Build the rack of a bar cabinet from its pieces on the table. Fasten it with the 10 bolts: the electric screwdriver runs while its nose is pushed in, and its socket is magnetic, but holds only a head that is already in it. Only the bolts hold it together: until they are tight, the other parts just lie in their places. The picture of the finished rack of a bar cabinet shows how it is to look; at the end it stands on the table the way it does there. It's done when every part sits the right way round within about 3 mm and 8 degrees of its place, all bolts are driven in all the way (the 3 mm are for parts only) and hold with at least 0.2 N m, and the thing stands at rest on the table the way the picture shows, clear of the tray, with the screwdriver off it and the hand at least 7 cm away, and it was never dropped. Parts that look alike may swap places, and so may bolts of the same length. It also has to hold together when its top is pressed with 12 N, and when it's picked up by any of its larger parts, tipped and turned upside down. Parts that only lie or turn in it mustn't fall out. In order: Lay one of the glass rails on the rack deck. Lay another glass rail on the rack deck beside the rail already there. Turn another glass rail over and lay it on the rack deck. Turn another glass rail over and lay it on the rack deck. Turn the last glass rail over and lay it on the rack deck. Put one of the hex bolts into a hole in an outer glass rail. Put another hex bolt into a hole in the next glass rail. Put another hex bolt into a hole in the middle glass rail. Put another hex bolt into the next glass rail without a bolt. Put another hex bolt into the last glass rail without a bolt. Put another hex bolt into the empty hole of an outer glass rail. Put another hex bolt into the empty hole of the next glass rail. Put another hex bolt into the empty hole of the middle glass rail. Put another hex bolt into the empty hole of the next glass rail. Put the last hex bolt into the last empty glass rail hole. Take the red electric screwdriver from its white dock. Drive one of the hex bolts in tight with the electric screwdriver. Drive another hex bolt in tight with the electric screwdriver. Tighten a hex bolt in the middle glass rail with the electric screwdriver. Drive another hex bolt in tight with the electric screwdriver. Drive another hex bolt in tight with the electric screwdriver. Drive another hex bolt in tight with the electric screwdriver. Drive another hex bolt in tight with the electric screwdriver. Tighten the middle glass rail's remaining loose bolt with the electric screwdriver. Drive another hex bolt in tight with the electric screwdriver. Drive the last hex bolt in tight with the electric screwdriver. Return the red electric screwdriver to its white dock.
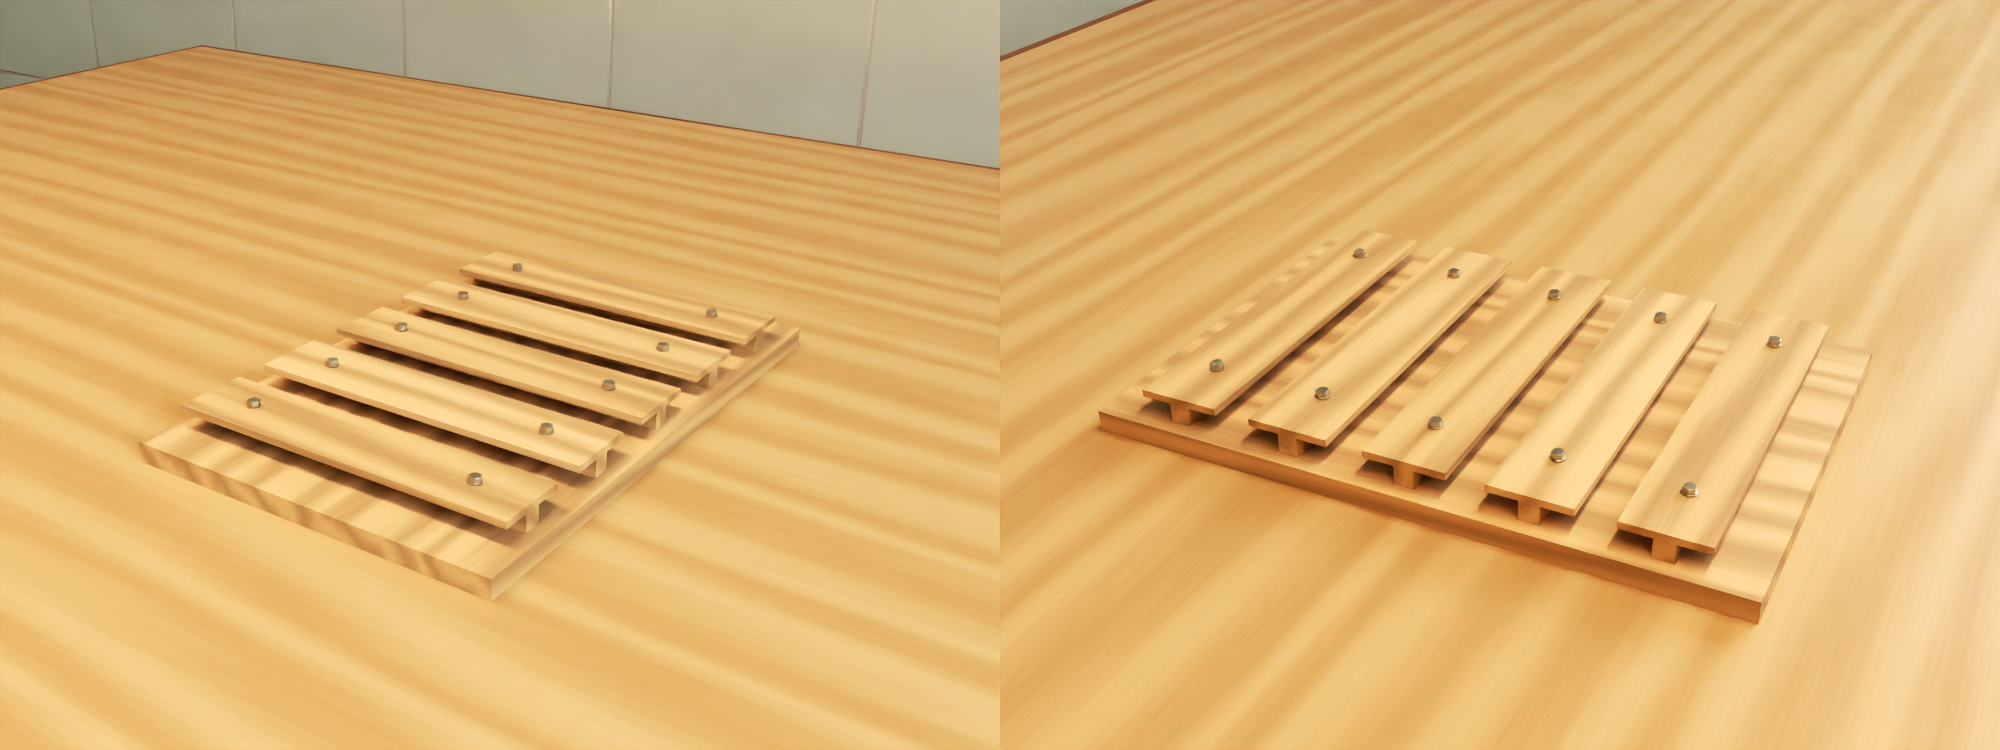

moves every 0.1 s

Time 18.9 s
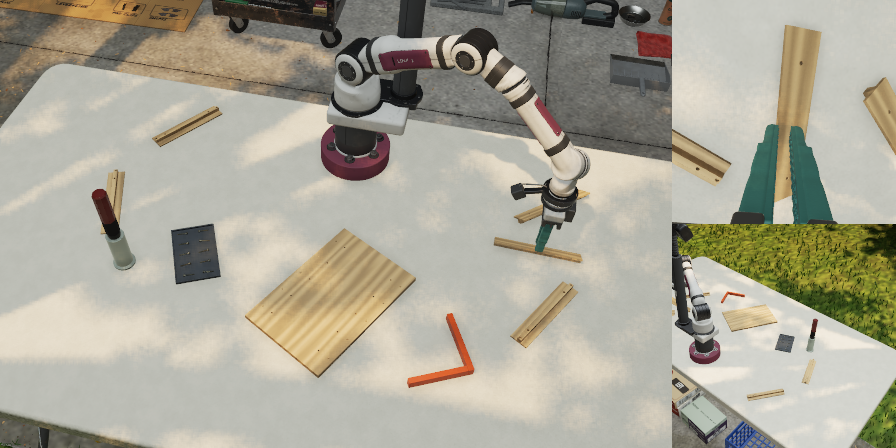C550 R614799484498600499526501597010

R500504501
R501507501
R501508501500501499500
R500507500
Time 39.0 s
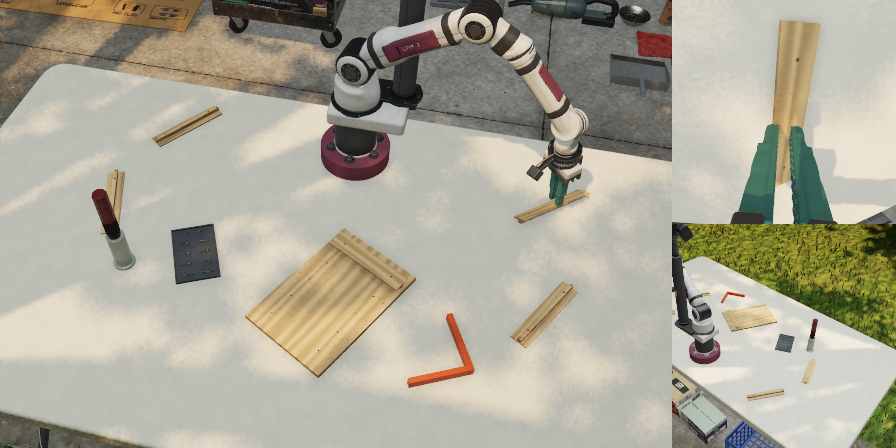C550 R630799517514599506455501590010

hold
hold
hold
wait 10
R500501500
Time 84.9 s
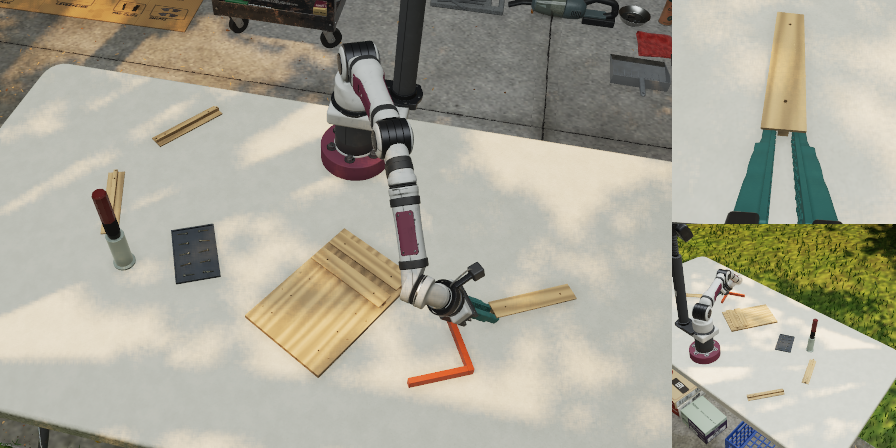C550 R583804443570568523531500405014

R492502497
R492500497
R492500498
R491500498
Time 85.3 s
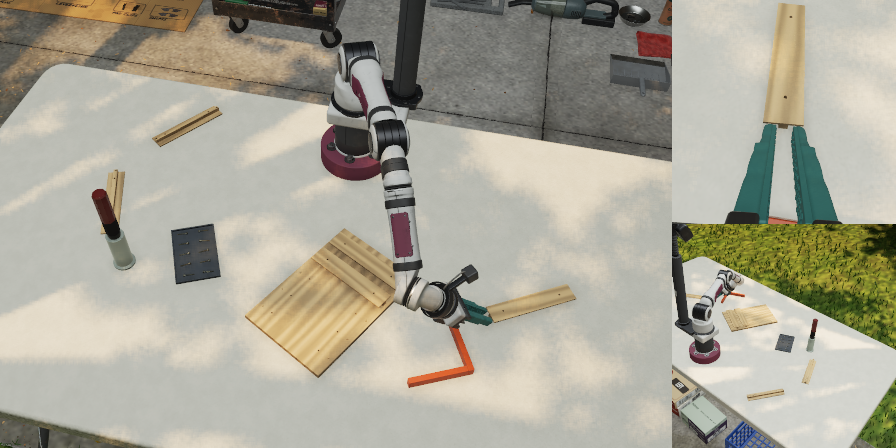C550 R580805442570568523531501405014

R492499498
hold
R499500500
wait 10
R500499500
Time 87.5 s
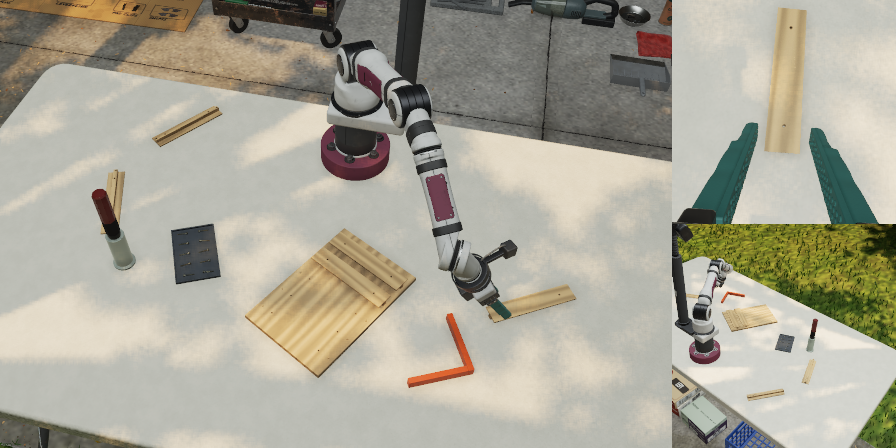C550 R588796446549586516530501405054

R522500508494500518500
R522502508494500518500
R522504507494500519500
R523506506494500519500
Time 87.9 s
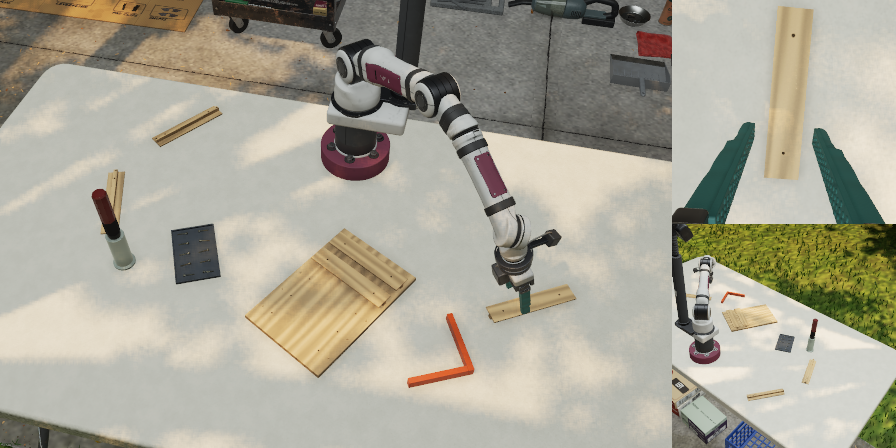C550 R597796449524597509530501405054

R522508506494500517500
R519510505495500514500
R512510503496500509500
R506509501498500505500
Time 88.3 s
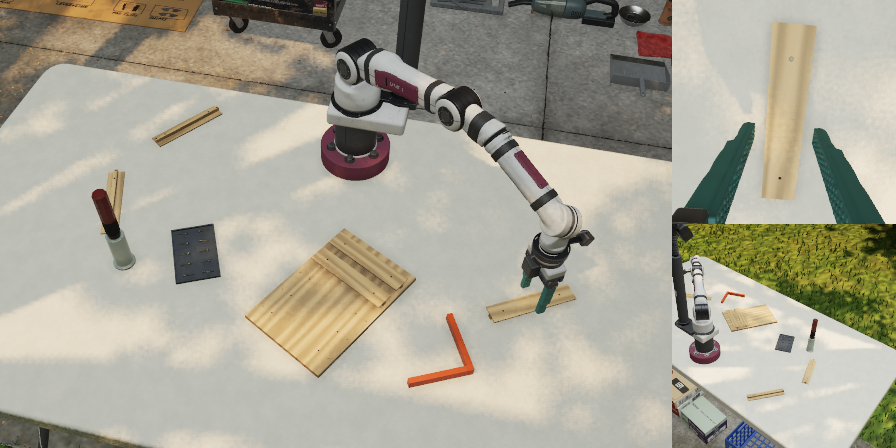C550 R605800451503600502530501405054

R502506500
hold
hold
hold
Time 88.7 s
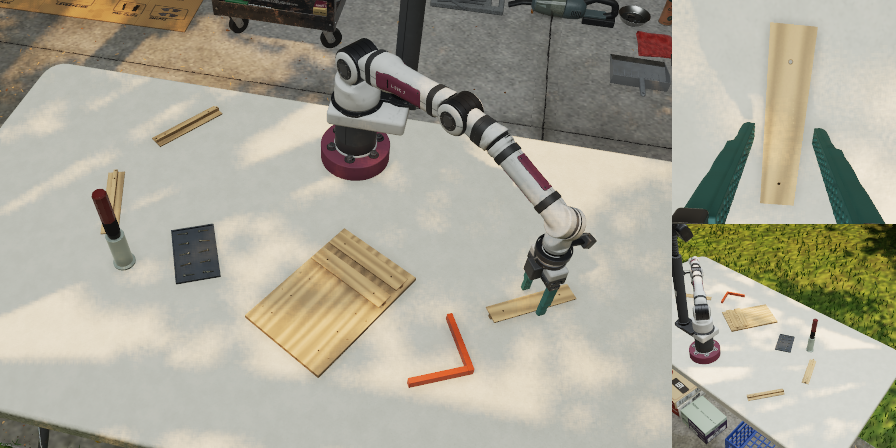C550 R606802451501600501530501405054

hold
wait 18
R500502500
R501507500
R501509500
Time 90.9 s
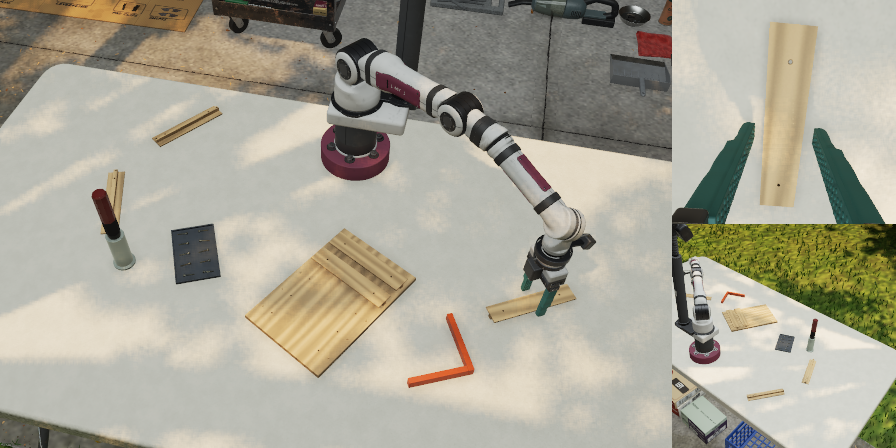C550 R606803451502600502530501405054

R500509500
R500507500
hold
hold
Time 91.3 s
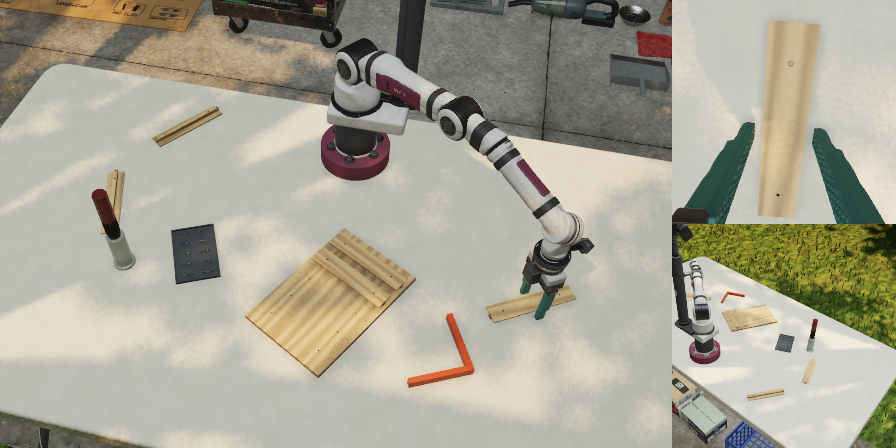C550 R606806451501600502530501405054

R500500499500500500460
R500500499500500500460
R500500500500500500460
R500500500500500500461
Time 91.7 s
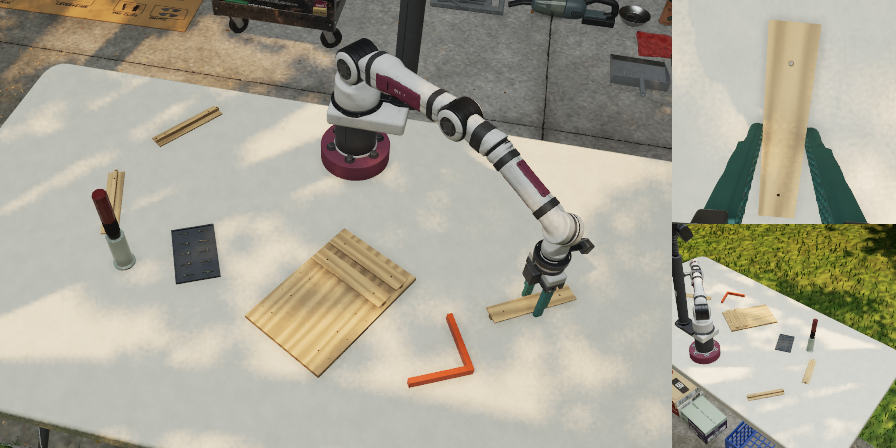C550 R606806451501600502530501405038

hold
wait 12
R499496500
R497489500500501500500
R487486501500504500500
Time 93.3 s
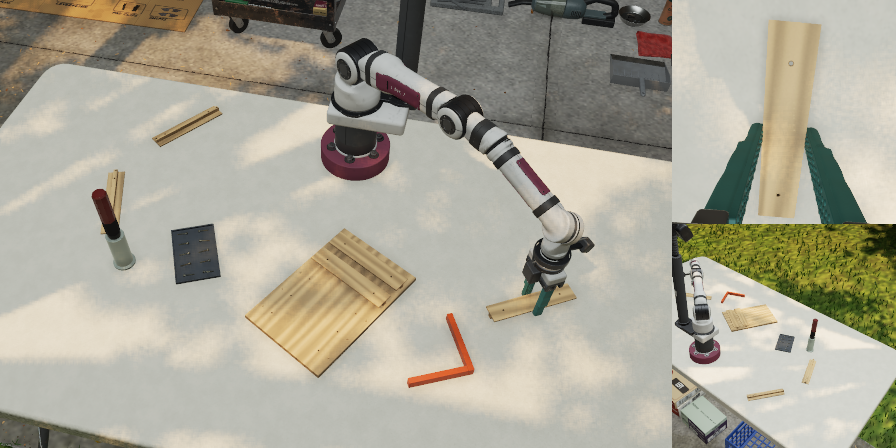C550 R605804451502600501530501404038

R472487502500508500500
R458489502500512500500
R449491502501514501500
R445492502501515501500
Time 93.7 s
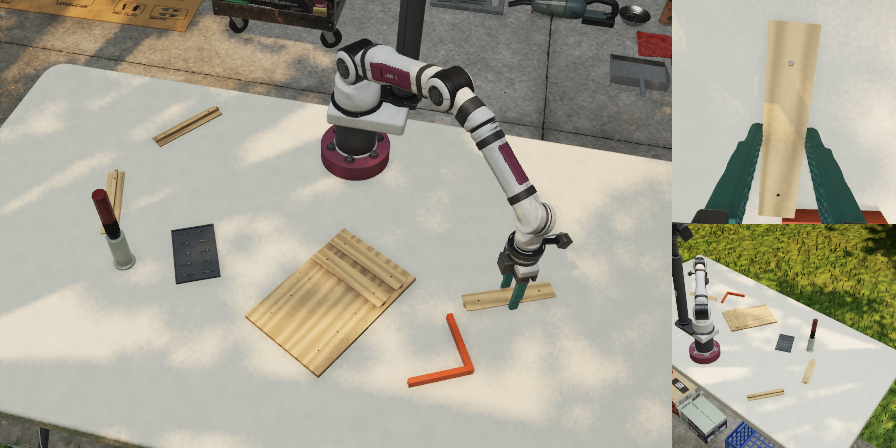C550 R590799451503600501515500401038

R444493501501516501500
R443495502501516501500
R444497503501516501500
R444497504501516501500
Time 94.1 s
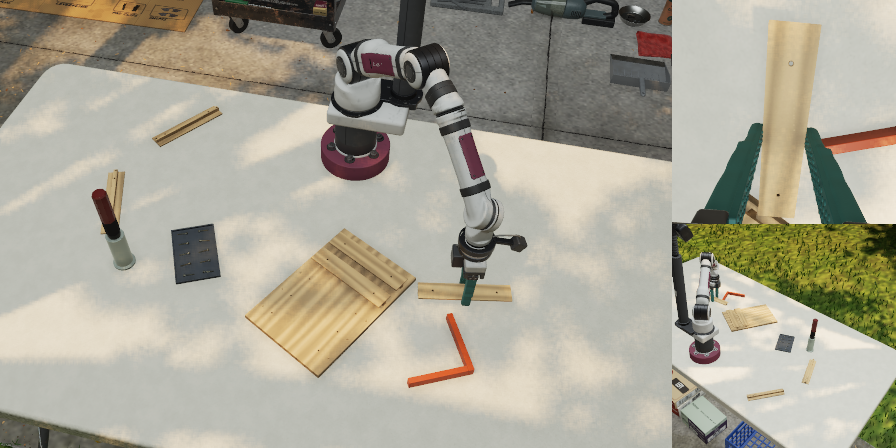C550 R567797452504600500492501400038

R444496504501516501500
R444496503501516502500
R444497502501516502500
R445498501501516501500
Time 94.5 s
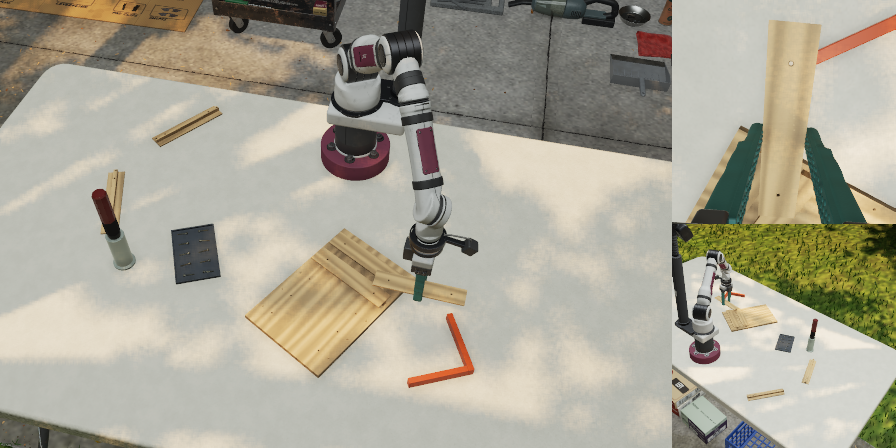C550 R544795453504600500469501405038

R445499500501516501500
R444500500500516501500
R444500501500516501500
R448502502501515501500
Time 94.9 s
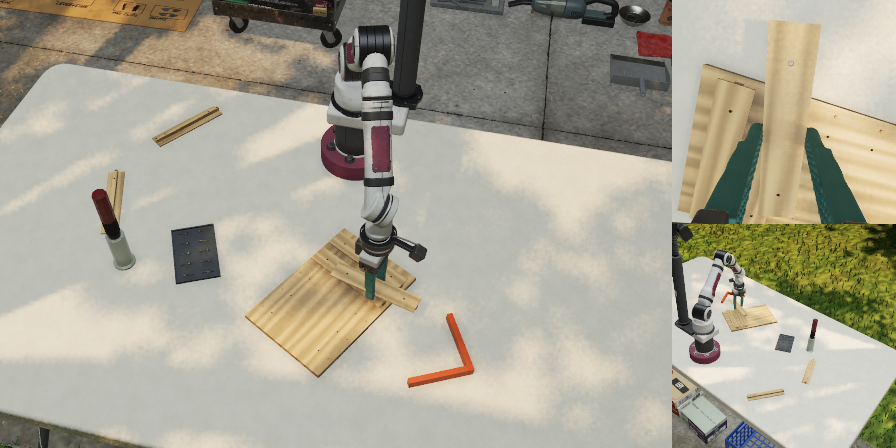C550 R521795454504600500448502414038

R453503503501513502500
R461505503500511502500
R470505501500509501500
R480507499500506501500
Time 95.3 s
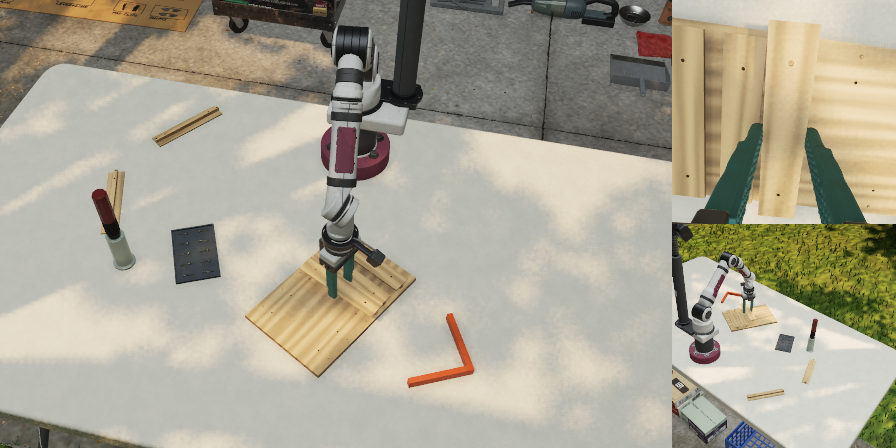C550 R506796455504600500436502423038

R490509499500503501500
R496510500
R499509500
R500507499500500500500
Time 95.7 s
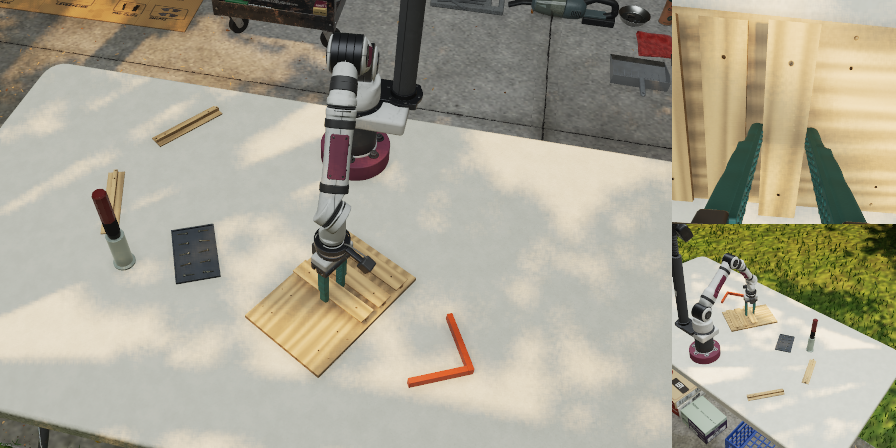C550 R502801454503600500433502426038

hold
hold
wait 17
R500502501501500500500
R499504502
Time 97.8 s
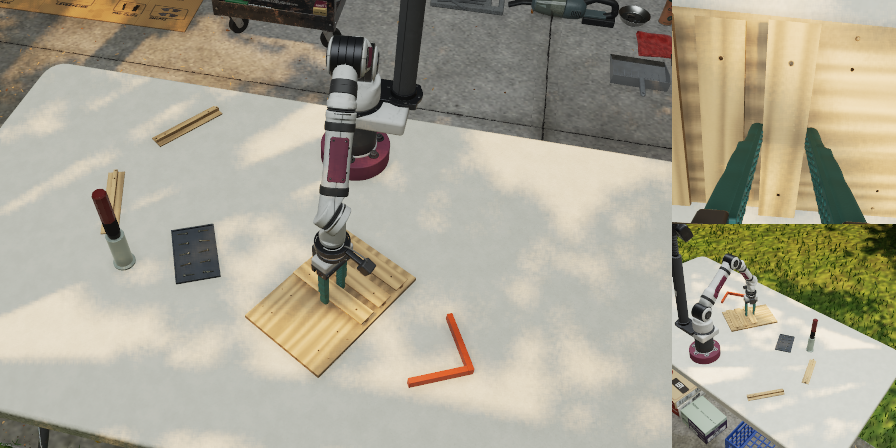C550 R502802454503600500433502426038

R500504502
R500504501
R501503500
R500503500
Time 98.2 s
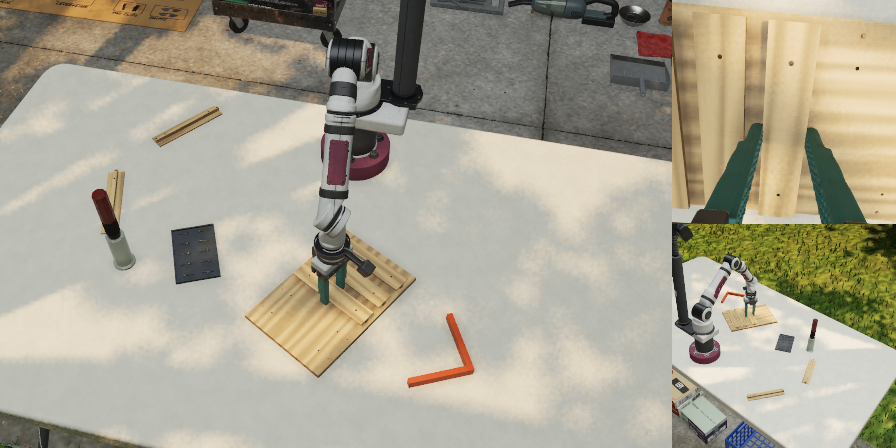C550 R502803455503600501433502426038

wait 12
R500501500
R500501501500500500515
R500501501500500500508
hold
hold
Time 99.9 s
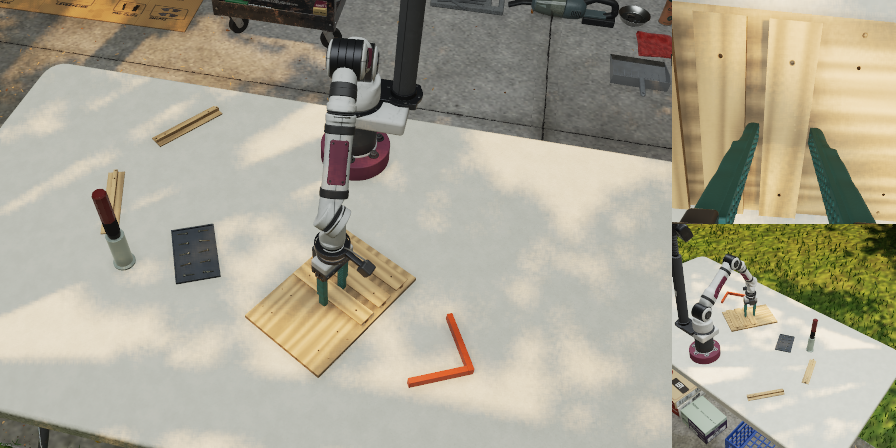C550 R502803455503600501433502426046

hold
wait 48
R499496500
R499490500
R497487505500499500500
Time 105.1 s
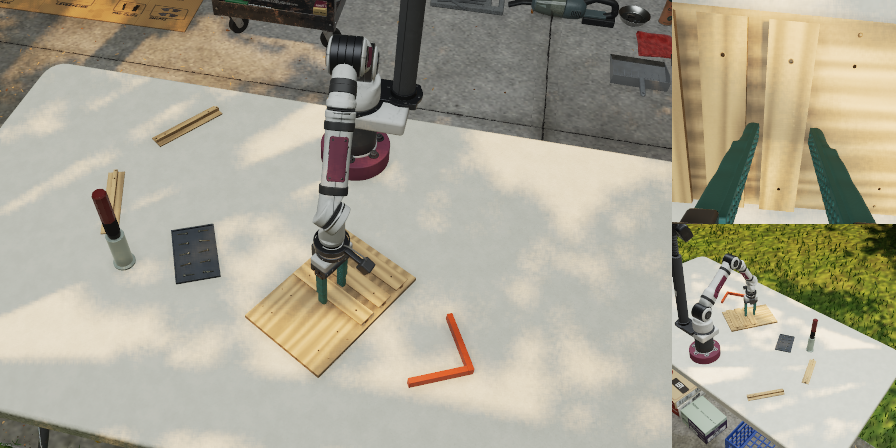C550 R502801455503600501433502426046

R493486513500496500500
R487487524500493500500
R481489535501490500500
R476492542501488500500
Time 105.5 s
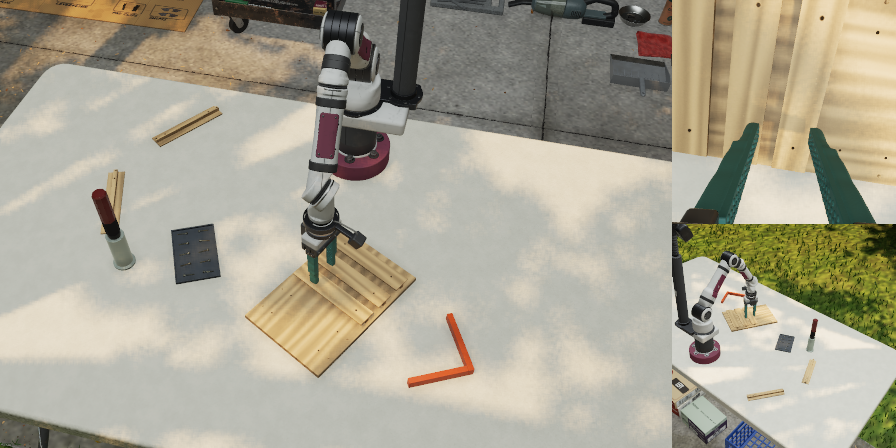C550 R495796466503600500442502419046

R474495545501487500500
R474496547501487500480
R475497548501487500500
R475498548501486501500
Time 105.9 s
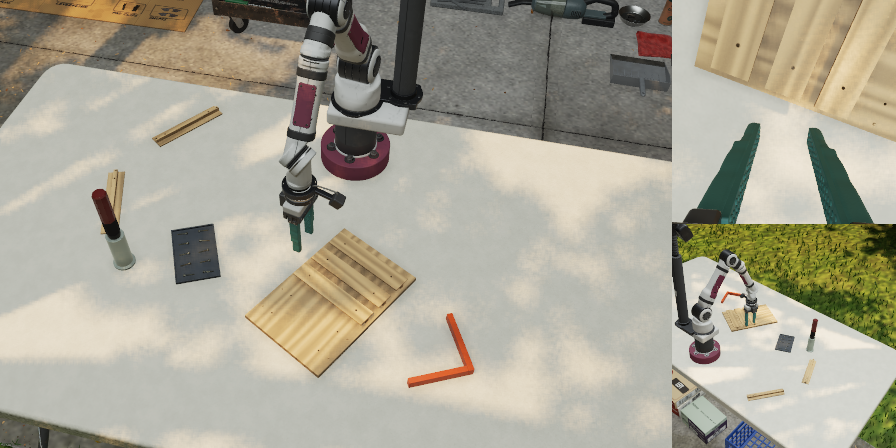C550 R485794486504600500458501409037

R475499548501486501500
R474499548502487501500
R473500548502487501500
R473500547501486501500
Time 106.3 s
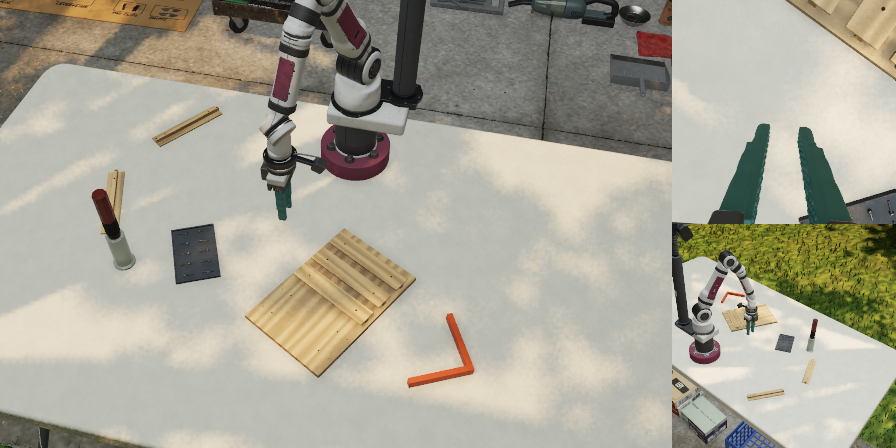C550 R474794506503600500477501403026

R473500547501486501500
R473500547502487501500
R472500548502487501500
R472500548502486501500
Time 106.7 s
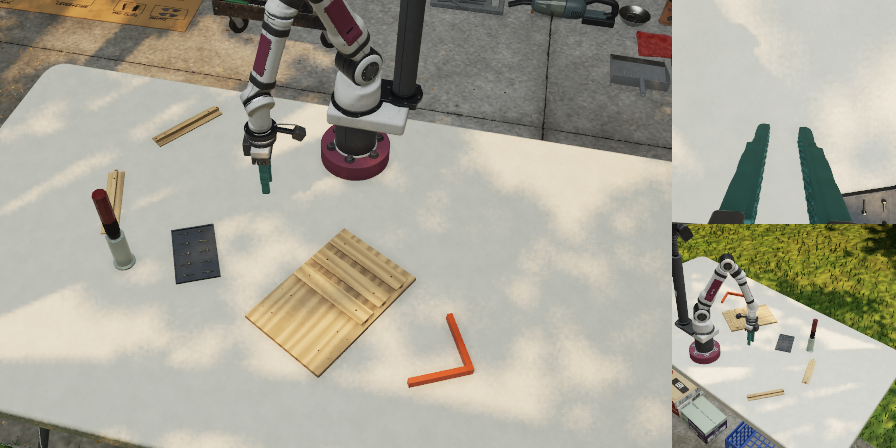C550 R463794525503600500496500400026

R472499548502486501500
R473499547502487501500
R473500546502487501500
R472501547502486501500
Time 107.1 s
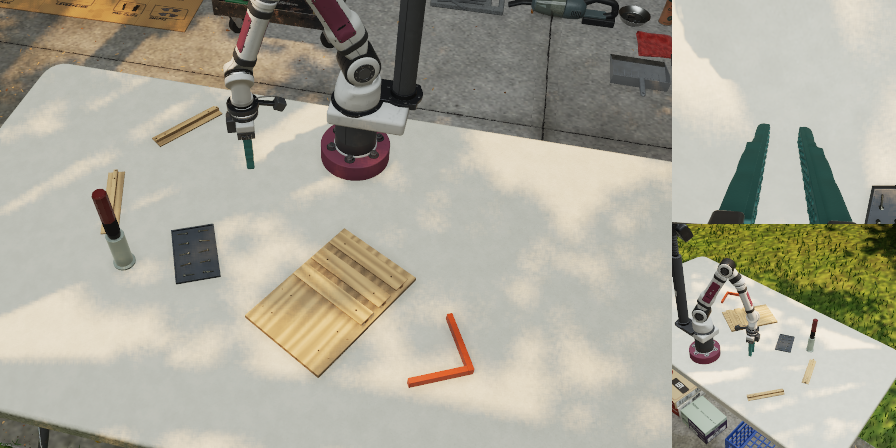C550 R452793544503600500515500401026

R473501548502486501500
R473501548502487501500
R473501547502487501500
R473502547502486501500
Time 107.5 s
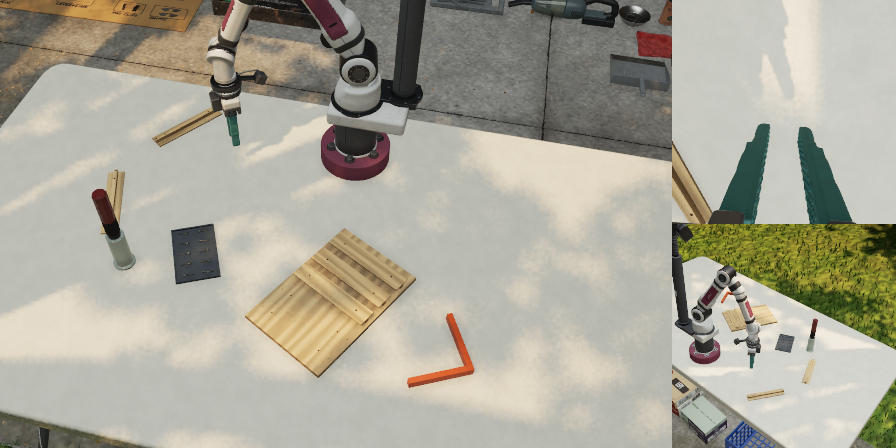C550 R441794564502600500534500406026

R475502548502486501500
R475503548502487501500
R475505548502487501500
R475506546501487500500
